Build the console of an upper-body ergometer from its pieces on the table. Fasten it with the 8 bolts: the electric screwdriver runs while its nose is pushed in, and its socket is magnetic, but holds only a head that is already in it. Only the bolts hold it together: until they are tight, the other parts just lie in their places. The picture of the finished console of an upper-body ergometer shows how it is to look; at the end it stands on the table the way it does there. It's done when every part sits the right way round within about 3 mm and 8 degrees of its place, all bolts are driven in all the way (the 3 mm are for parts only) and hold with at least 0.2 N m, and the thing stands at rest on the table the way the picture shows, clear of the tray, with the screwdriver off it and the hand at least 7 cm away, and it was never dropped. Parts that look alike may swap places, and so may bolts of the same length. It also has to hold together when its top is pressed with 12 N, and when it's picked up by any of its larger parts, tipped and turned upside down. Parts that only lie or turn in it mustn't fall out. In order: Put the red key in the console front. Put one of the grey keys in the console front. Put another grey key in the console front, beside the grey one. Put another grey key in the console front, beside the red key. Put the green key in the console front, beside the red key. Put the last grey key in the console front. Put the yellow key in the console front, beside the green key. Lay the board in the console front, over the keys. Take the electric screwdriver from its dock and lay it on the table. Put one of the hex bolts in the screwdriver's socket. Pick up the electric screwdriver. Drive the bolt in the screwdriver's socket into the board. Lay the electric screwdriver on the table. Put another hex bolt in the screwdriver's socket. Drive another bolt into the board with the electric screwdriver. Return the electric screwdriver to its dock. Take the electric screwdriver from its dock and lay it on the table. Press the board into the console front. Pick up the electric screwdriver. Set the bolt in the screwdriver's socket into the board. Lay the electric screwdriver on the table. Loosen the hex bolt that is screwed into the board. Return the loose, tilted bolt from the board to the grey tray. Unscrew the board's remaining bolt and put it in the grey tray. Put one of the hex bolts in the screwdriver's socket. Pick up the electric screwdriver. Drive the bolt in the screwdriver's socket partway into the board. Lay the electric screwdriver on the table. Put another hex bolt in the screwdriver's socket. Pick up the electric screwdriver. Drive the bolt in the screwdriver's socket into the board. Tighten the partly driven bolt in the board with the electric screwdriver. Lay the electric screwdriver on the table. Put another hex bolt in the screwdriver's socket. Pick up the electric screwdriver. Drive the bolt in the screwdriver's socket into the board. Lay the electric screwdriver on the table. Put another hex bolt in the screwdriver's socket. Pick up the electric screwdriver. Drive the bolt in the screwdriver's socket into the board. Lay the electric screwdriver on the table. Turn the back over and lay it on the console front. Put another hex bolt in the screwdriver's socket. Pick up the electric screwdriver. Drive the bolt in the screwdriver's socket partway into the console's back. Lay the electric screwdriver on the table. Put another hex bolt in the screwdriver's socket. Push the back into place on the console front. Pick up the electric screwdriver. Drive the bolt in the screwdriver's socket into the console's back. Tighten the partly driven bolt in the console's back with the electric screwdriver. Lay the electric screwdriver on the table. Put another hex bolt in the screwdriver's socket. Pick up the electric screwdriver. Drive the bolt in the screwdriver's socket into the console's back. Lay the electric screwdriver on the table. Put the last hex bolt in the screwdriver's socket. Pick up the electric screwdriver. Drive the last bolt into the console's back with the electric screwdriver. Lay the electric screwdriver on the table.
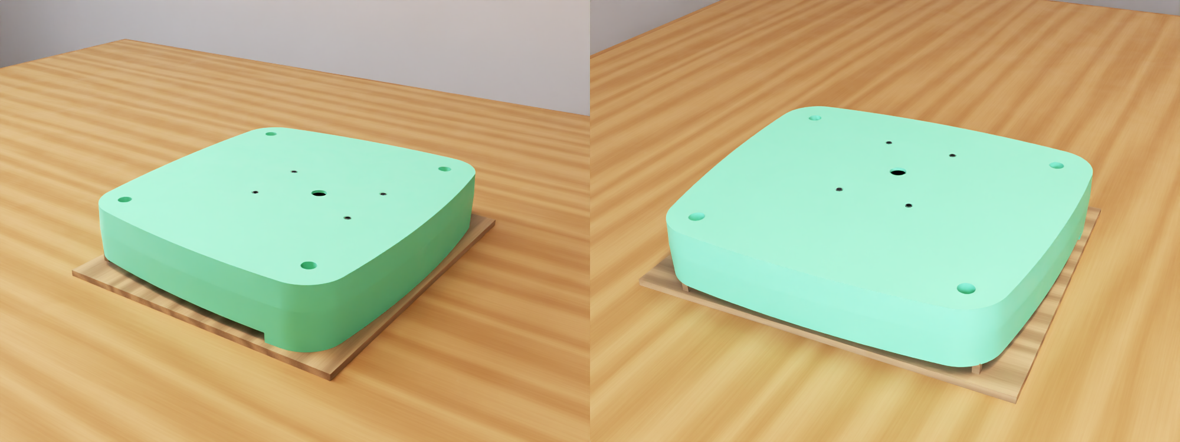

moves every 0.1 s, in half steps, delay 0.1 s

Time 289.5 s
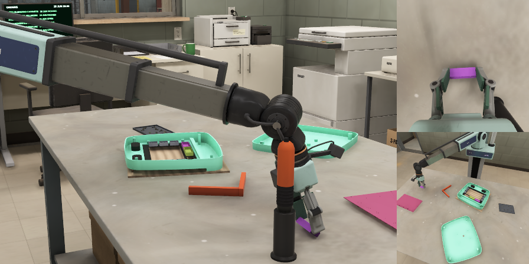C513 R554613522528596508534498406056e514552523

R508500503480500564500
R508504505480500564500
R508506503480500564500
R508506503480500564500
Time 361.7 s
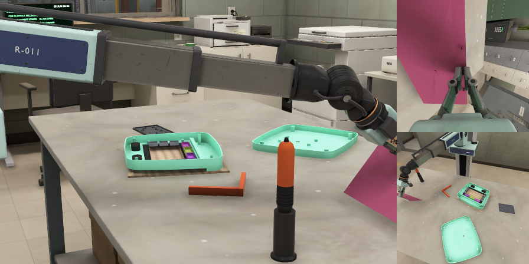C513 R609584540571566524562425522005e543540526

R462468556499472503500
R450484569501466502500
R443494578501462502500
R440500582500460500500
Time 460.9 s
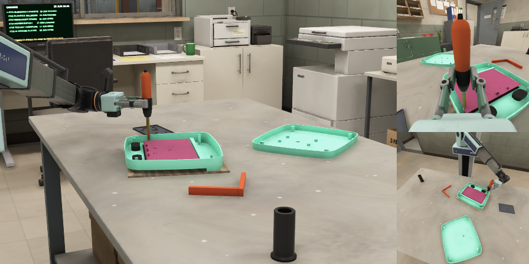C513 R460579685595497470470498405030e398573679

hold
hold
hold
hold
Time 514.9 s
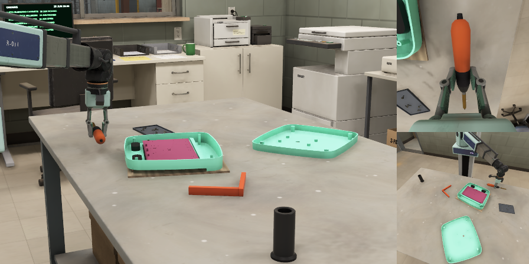C513 R420606688491600501404491473029e414543666

R533498468509562533500
R534498467507562534500
R535494469508560536500
R536492471506560536500
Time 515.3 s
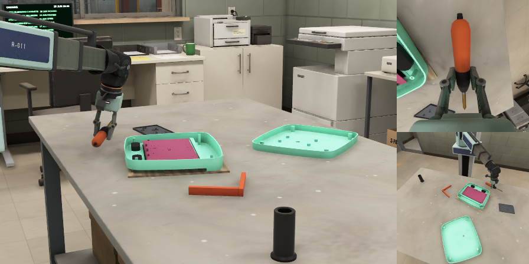C513 R425606682473596512404472509029e426544656

R534486472506560536500
R535484474506560536500
R537482473504560537500
R540480471505560539500
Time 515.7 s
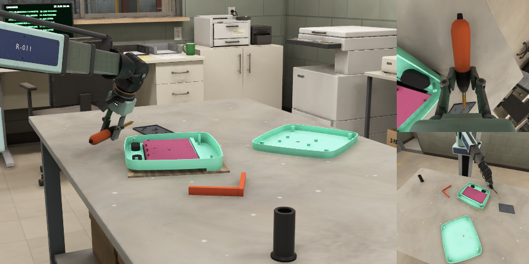C513 R430604678460587527422452540029e438546644

R542480471505558539500
R543478468505558539500
R545476467505556541500
R545472467504556543500
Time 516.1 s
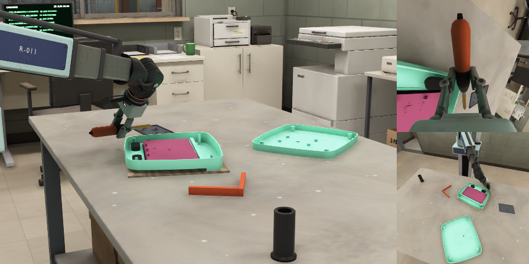C513 R437600673453576545454436561029e448548632

R548468468504556543500
R550466470505556545500
R552464469505554545500
R555464466507552546500
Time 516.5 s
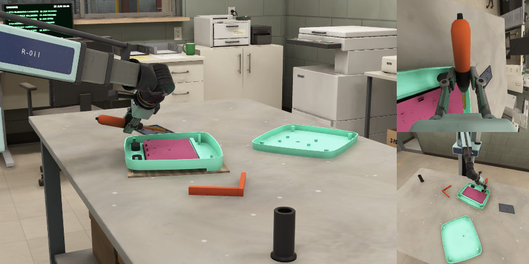C513 R445595668453562562495427568029e455550618

R558462462507552546500
R559462460508552548500
R561464457509550550500
R562464454511548549500
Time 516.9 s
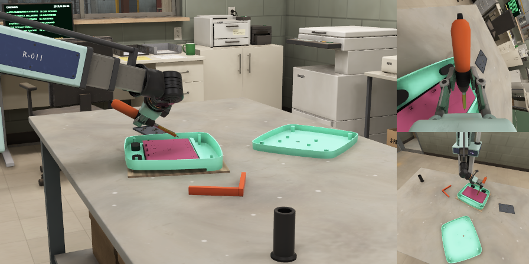C513 R455587662459546579537429561029e461551605

R565464451513548551500
R565462447513548551500
R568462443516546552500
R570462438516544552500
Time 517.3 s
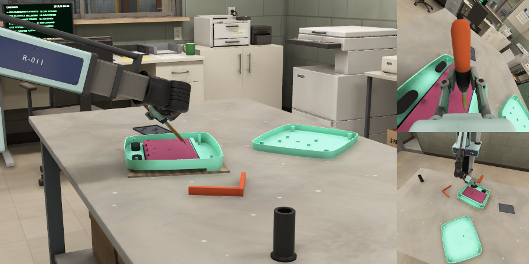C513 R465581656470531590568440543029e464554591

R573460435519544553500
R571460429521542554500
R570458426523542553500
R571460423523540553500
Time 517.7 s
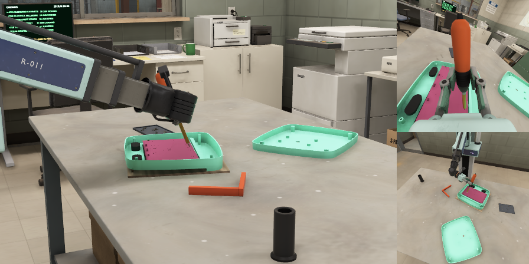C513 R479573643490512599593467514029e466556578

R566470427521538548500
R552492441517530538500
R534514461512520525500
R518530480508512514500
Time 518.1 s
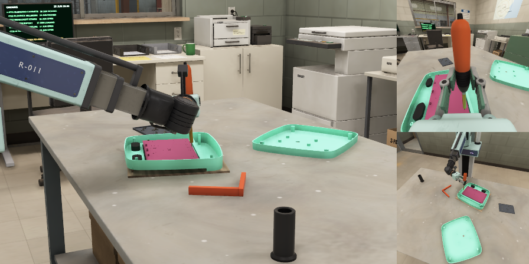C513 R491568632509500600599494491029e466558566

R508534493
hold
R500510500
hold
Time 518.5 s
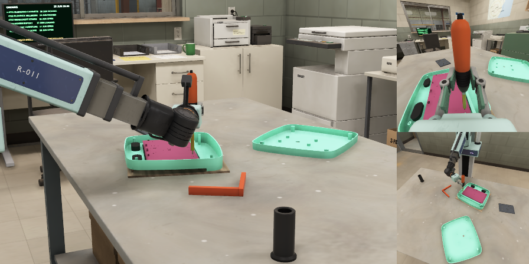C513 R492573630512498599599498488029e465564564

hold
hold
hold
hold
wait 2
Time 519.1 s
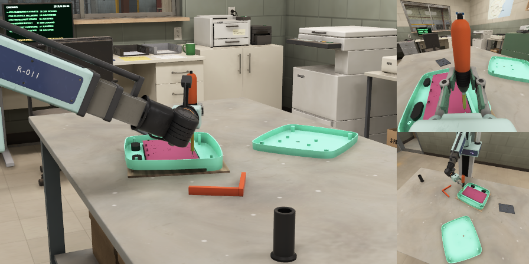C513 R492573630512499599599498488029e465564564

hold
hold
hold
hold
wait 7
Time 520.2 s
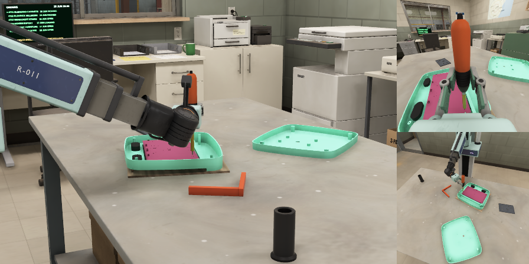C513 R492573630512499599599498488029e465564564

hold
hold
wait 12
R500500500
R500504500
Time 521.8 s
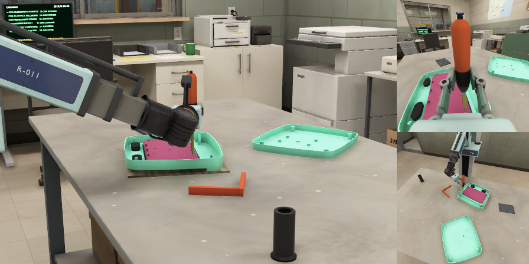C513 R492573630512499599599498488029e465564564

R501508497
R501510497
R502512499
R500512500
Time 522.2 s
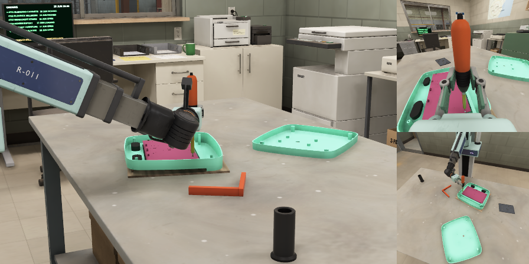C513 R492575630512498599599498488029e466565564

R500510500
R500508500
hold
R500504500
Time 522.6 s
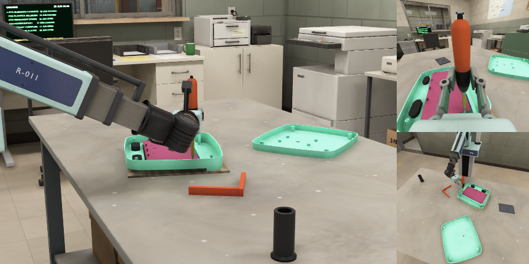C513 R493577630512498599599498488029e466567564

R500504500
R500506500
hold
hold
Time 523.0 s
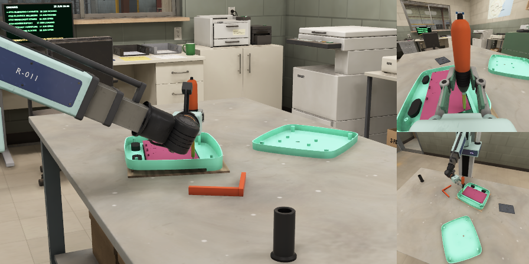C513 R493578630512499599599498488029e466567564

hold
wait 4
R497500499
R497500497
R494500496
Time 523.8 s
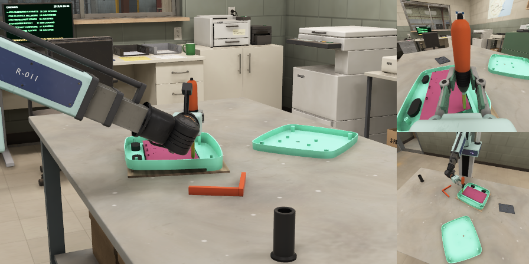C513 R493578630512499599599498488029e466568564

R495500498501500502500
hold
R498500501
R500500500
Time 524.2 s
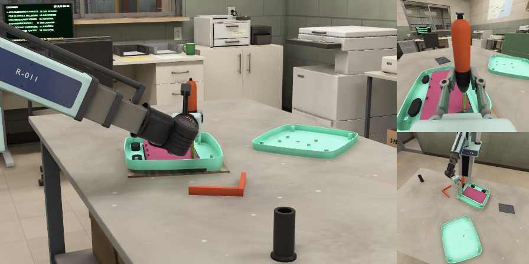C513 R492578630513498599599497487029e465568564

hold
R500498500
hold
hold
hold
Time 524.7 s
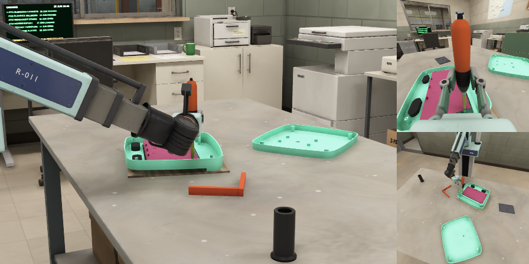C513 R492578630512498599599498488029e466568564

hold
hold
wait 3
R500500500
R500502500
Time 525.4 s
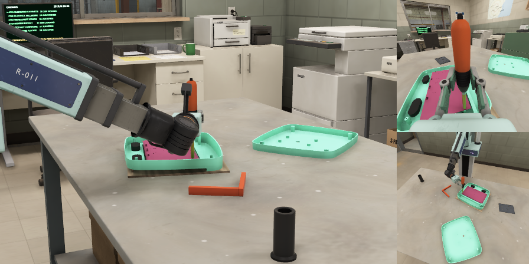C513 R492578630512498599599498487029e466568564

R500504500
R497506499
hold
R500498500500500500500
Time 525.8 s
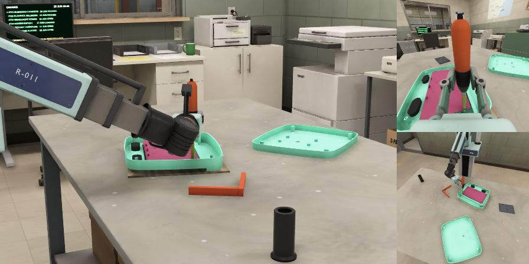C513 R492579630512498599599498487029e466569564

hold
R500498500
hold
R497498499501500502500
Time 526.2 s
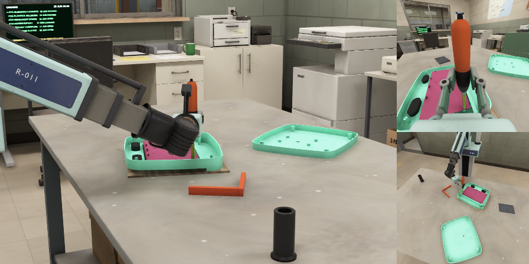C513 R492579630512498599599498487029e466569564

R500500500
hold
R500500500
R497502499
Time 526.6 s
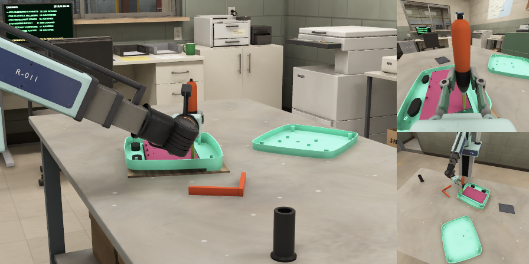C513 R492579630513498599599498487029e466569564

R497504499
R497506499
R500508500
R500506500
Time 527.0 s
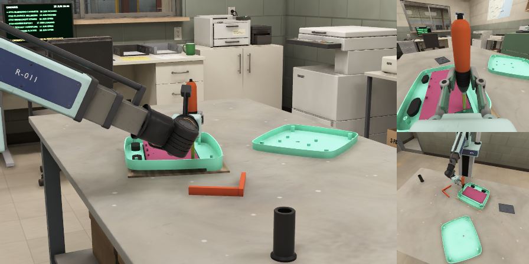C513 R492579629513497599599497487029e466569564

hold
hold
hold
hold
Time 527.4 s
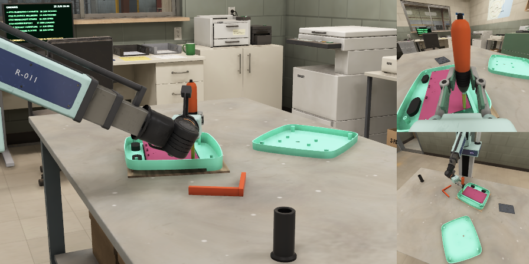C513 R492579629513497599599497487029e466569564

R498506501
hold
hold
hold
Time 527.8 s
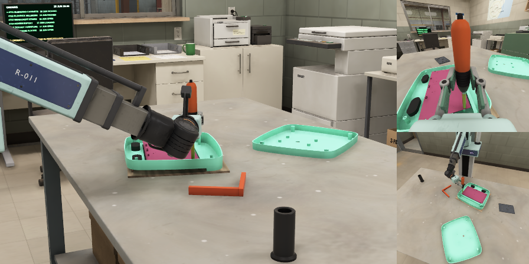C513 R492579629513497599599497487029e466570564

R500504500
hold
hold
hold
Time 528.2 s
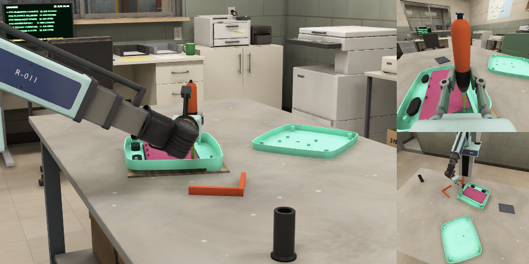C513 R492579629513497599599497487029e466570564

R498506501
hold
hold
hold
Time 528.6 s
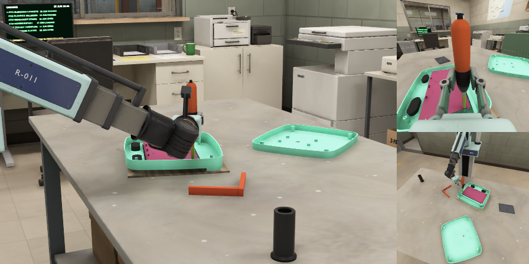C513 R492579629513497599599497487029e466570564

hold
hold
hold
hold
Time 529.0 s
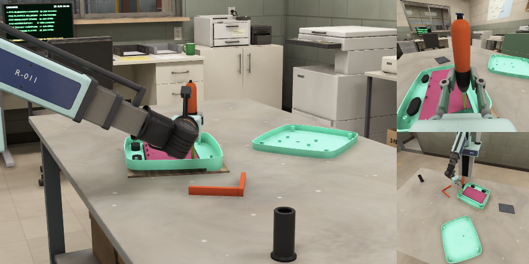C513 R492579629513498599599497487029e466570564

hold
hold
hold
hold
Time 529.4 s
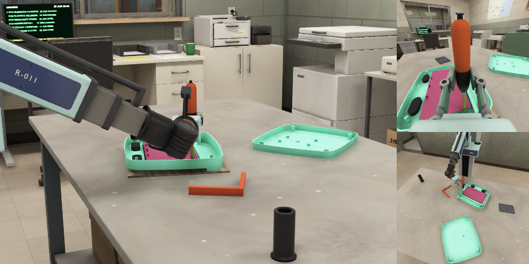C513 R492579629512498599599498488029e466570564

hold
hold
hold
R503504501
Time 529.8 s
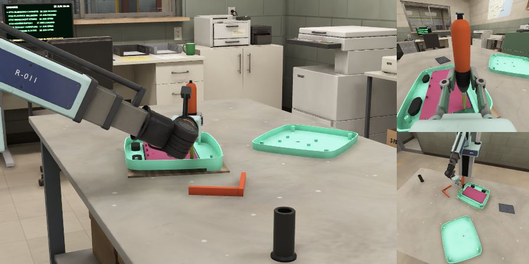C513 R492580629512498599599498487029e466570564

R503506501
hold
hold
hold
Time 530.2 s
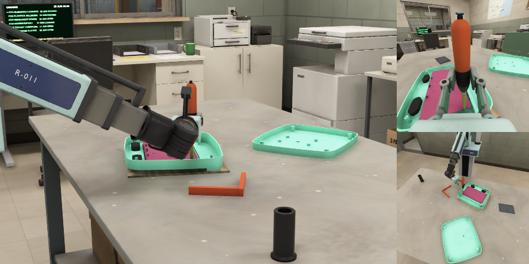C513 R492580629512498599599499488029e466570564

hold
R502504499
R502506499
hold
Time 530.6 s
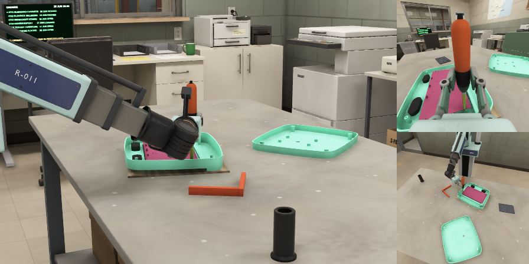C513 R492580630512497599599499488029e466570564

hold
hold
hold
hold
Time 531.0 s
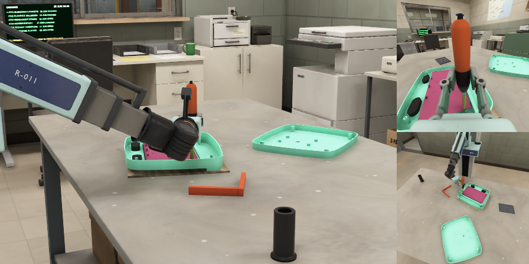C513 R492580630512496599599498487029e466571564

hold
hold
hold
R498504501
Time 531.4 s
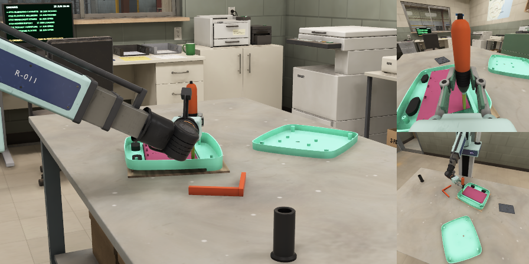C513 R492580629513497599599497487029e466571564

hold
hold
hold
hold
